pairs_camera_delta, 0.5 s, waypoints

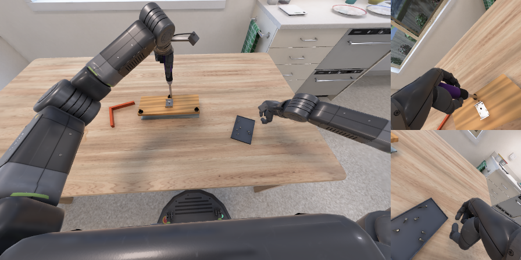R 316 -54 629, -1 53 85, 5 -84 53, 1, tips 18 35 107, 18 59 107, 6 43 74, -10 40 66, -22 39 59. L -116 -253 570, -13 56 81, 5 82 -56, 23, tips 15 -28 124, 23 -66 125, 6 -66 124, -10 -43 56, -22 -41 51. Base. Head -3 53. Camera 558, 0 -53 -85

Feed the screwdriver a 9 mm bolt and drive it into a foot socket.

R: position x=+0 y=+0 z=+0 rotation rx=+0.0 ry=-0.2 rz=+0.0 grip=-1 thumb thumb_x=+0 thumb_y=+0 thumb_z=+0 index index_x=+0 index_y=+0 index_z=+1 middle middle_x=+0 middle_y=+0 middle_z=+0 ring ring_x=+0 ring_y=+0 ring_z=+0 little little_x=+0 little_y=+0 little_z=+0 | L: position x=+0 y=+0 z=+0 rotation rx=+0.1 ry=+0.0 rz=+0.0 grip=-15 thumb thumb_x=+1 thumb_y=-21 thumb_z=-7 index index_x=-1 index_y=+11 index_z=-3 middle middle_x=+0 middle_y=+7 middle_z=-3 ring ring_x=+0 ring_y=+1 ring_z=+0 little little_x=+0 little_y=+0 little_z=+0 | base forward=+0 left=+0 turn_left=+0.0
